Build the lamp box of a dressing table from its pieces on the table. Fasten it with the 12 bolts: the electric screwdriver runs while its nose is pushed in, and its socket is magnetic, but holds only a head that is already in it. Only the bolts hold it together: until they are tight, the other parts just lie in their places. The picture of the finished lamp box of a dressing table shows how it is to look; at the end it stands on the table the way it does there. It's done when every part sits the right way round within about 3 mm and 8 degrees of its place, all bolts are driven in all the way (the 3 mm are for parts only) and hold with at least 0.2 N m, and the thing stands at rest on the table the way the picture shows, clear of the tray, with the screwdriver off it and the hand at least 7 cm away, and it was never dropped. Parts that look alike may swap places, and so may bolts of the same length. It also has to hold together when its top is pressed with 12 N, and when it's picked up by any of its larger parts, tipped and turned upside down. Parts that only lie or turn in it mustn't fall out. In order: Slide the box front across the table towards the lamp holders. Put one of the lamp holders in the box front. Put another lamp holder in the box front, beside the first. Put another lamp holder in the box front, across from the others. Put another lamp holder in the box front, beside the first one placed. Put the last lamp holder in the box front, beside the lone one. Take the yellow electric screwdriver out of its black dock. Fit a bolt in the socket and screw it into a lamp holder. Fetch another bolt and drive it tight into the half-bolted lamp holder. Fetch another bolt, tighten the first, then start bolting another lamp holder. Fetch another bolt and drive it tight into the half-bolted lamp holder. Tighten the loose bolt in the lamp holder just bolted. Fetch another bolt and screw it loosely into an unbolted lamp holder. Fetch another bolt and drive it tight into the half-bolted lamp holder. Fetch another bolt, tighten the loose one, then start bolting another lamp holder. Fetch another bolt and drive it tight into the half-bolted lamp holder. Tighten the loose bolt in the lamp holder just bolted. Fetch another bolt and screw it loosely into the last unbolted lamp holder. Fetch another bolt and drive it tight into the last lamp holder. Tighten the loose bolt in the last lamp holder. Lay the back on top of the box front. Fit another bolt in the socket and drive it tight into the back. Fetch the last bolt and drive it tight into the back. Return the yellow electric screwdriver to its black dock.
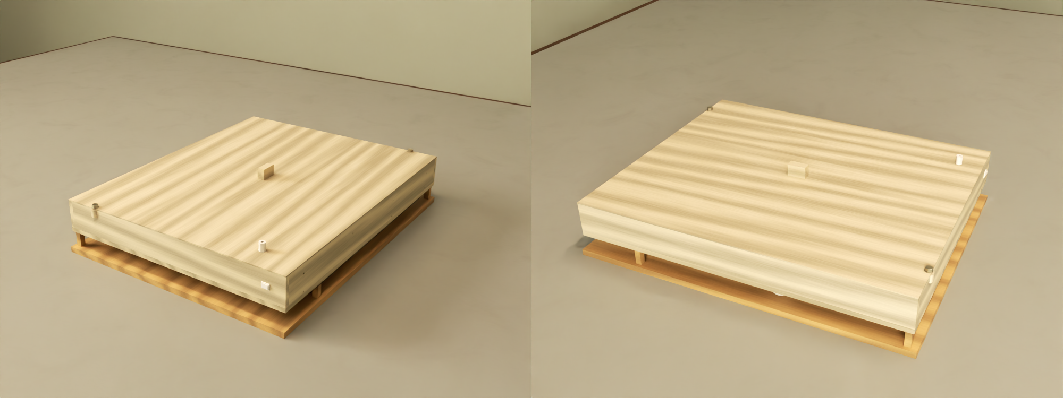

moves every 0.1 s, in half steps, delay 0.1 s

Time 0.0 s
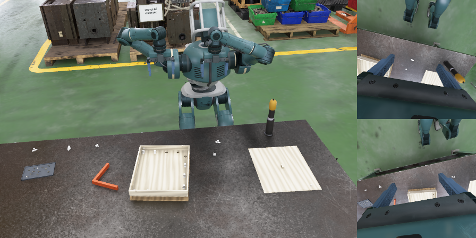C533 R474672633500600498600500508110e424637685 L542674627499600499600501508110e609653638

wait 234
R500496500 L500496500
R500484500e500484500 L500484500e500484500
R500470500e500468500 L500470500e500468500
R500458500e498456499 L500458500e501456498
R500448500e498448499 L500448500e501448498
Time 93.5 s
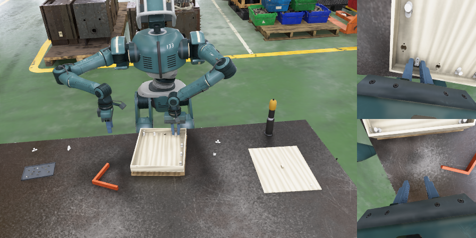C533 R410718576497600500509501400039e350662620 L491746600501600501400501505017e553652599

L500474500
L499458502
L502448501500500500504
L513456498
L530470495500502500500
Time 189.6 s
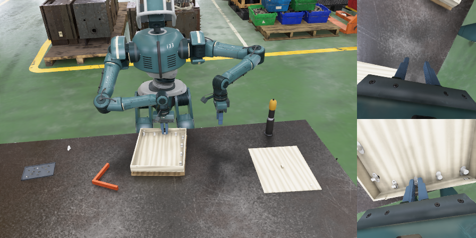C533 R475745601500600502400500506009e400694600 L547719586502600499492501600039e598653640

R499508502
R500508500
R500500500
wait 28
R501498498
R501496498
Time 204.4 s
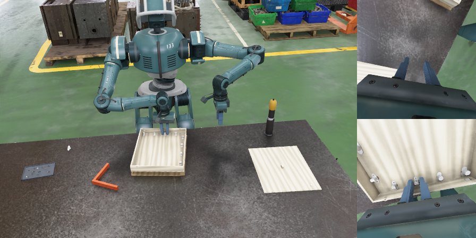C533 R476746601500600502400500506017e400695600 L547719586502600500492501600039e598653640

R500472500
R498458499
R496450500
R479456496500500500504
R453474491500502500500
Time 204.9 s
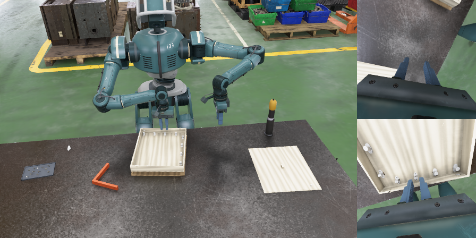C533 R475736601501600502400500506017e400692598 L547719586502600500492501600039e598653640

R424488485
R406488481502504501500
R397488481502504501500
R396490487500504500500
R397496494500504500500
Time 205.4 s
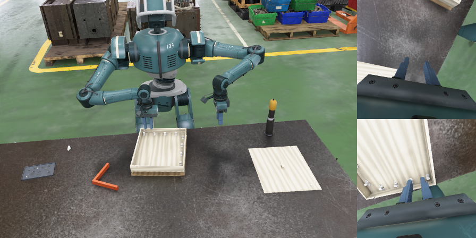C533 R452732596500600502400500509021e380686602 L547719585501600500492501600039e598653640

R397500494499504502500
R396502491499504502500
R398498488500504500500
R399496486502504501500
R400496484502504501500
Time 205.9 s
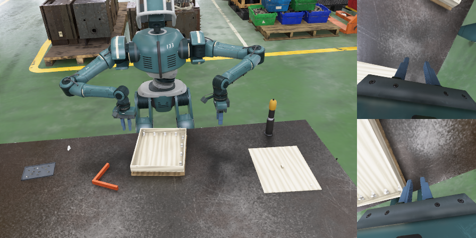C533 R424732594501600502401500512021e355678619 L547719586501600500492501600039e598653640

R400496484500504500500
R398492483500504500500
R399490482499504502500
R401490482499504502500
R417494486500504500500
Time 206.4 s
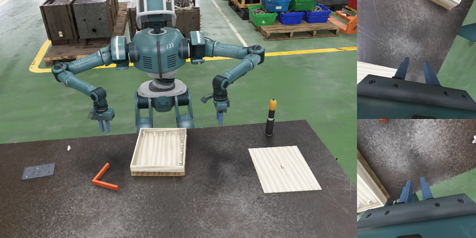C533 R397730589500600502401500516021e341666637 L547719586502600499492501600039e598653640

R439498491
R464500495
R486500497
hold
R500500500
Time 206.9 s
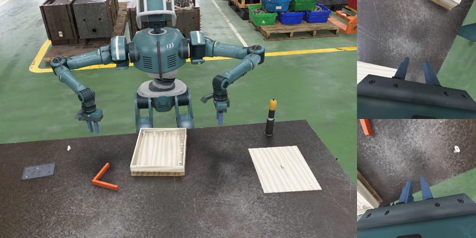C533 R385729587501600502401500517021e338661645 L547719586502600500492501600039e598653640

hold
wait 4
B500496500
B500490500
B500483500
B500478499
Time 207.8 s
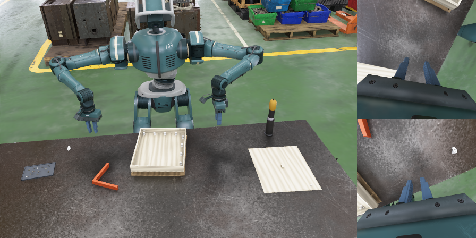C533 R382729587500600502401500517021e336661645 L544719585501600499492501600039e596653640

B501473499
B501469500
B501467500
B500466499
B500466499
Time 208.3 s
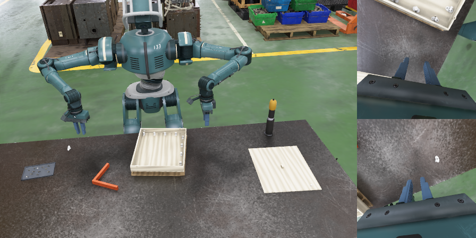C533 R366729586500600502402500517021e321661643 L528719584502600500492501600039e581653638

B500467499
B501470500
B501475500
B500480500
B500485499
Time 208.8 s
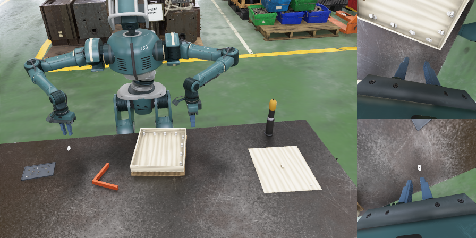C533 R350730584500600502402500518021e305661642 L512719582502600500492501600039e564653637

B500491500
hold
hold
hold
hold
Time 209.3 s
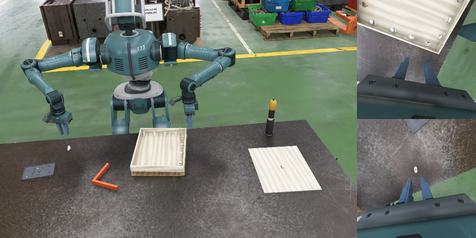C533 R347729584500600502402500518021e300661642 L509719582502600499492501600039e560653636

hold
hold
hold
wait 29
R500506500504500500500
R501520498513502496500
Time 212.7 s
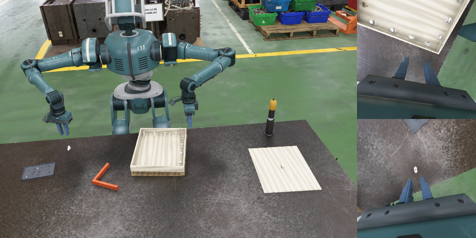C533 R347729584500600502402500518021e300661642 L509719582502600499492501600039e560653636

R499540493528502494500
R499560488543504491500
R501570489548504489500
R504568497540504492500
R505554503525502495500
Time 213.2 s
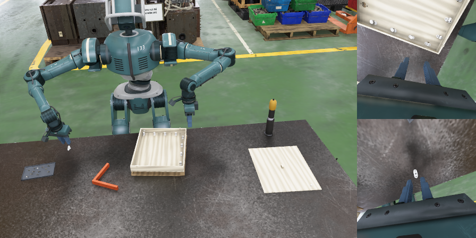C533 R347744582508593535402501521021e306671630 L509719582502600500492501600039e560653636

R503538506510500498500
R501522507503500499500
R500512504
R502506501499500502479
R500502500
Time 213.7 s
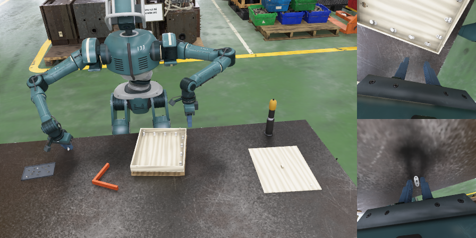C533 R347751583510590542402501521021e310676625 L509719582502600499492501600039e560653636

hold
hold
hold
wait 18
R500498500498500499500
R501494503496500500500
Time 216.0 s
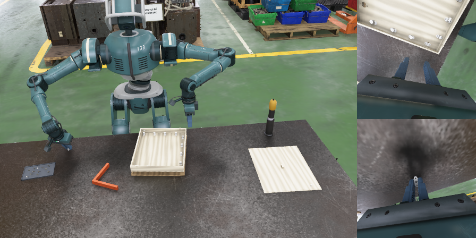C533 R347751583509590542402500521010e311677625 L509719582502600500492501600039e560653636

R499492502482500504500
R497494501466500509500
R499496502453500512500
R500496500447500511500
R500498500446500513500
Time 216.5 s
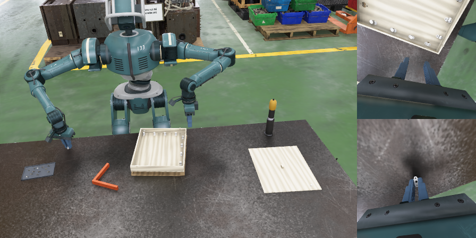C533 R347750584503599515402499521010e305671633 L509719582502600500492501600039e560653636

R500502500446500513500
R501502498447500511500
R501502498452500511500
R502502501462500507500
R502502501478500504500
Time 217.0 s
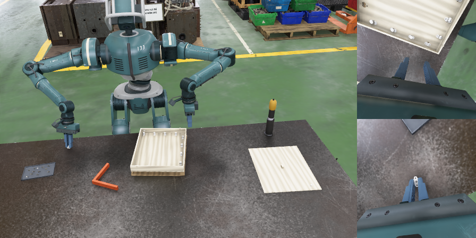C533 R348750584493594468402500521010e300665645 L509719582502600500492501600039e560653636

hold
hold
hold
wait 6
R500502500
R500504500
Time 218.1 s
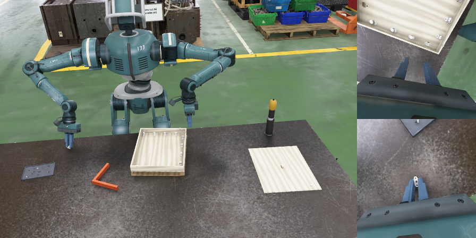C533 R348750584492592462402500522010e300665646 L509719582502600499492501600039e560653636

R498506499
R498506499
R500506500
R500508500500500500514
R500500500500500500511
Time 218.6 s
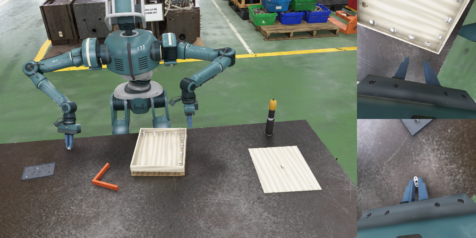C533 R347751584491592462402500522010e300665646 L509719582502600499492501600039e560653636

hold
hold
hold
hold
hold
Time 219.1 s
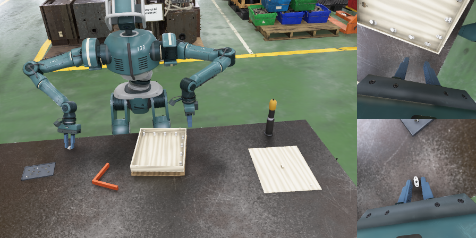C533 R348751584491592462402500522024e300665646 L509719582502600500492501600039e560653636

hold
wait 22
R501496503
R502488505
R503478508502494501518
R502472510506484505500
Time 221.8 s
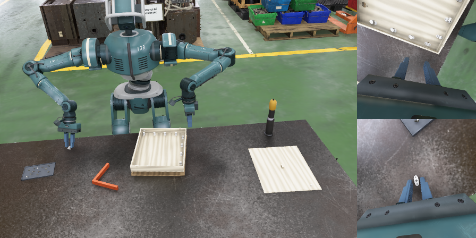C533 R348750585492592462402500521021e300664646 L509719582502600500492501600039e560653636

R503474508511472510500
R501482503518458514500
R499488497521446516500
R499490497519442515500
R497490496519440515500
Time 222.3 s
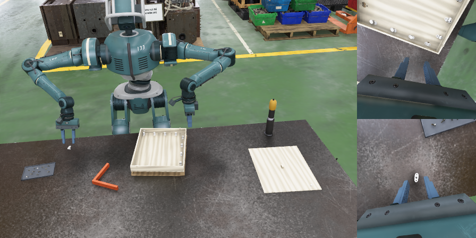C533 R348744586493596472402488484039e299661647 L509719582502600500492501600039e560653636

R498488495520440513500
R499488493520440510500
R498490495519440507500
R499490497519438507500
R499488497518438505500
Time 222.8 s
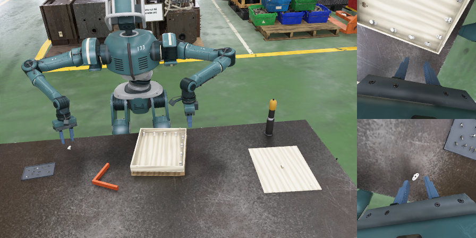C533 R347741585495599486428487432039e300662644 L509719582502600499492501600039e560653636

R499488497517440502500
R500490496516442499500
R500492496513448500500
R498494499509462500500
R500496500507478499500
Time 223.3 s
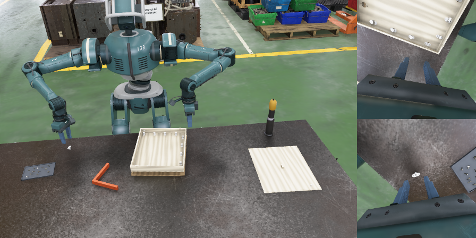C533 R347738584497600499472498404039e301664641 L509719582502600500492501600039e560653636

R500498500503490499500
hold
hold
hold
hold
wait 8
